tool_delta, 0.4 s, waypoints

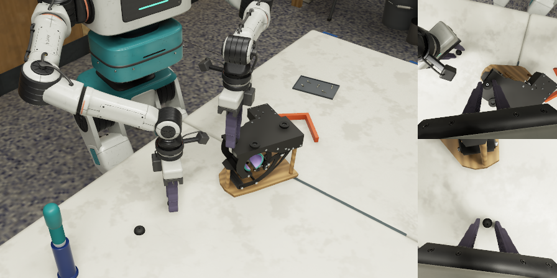R -83 958 924, 0 100 1, 17 1 -99, 44. L 75 804 997, 0 100 0, 34 0 94, 28. Base. Camera 971, 1 63 78, 100 -2 0

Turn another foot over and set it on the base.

R500500500500500500481 L500500501500500500515 B500500500
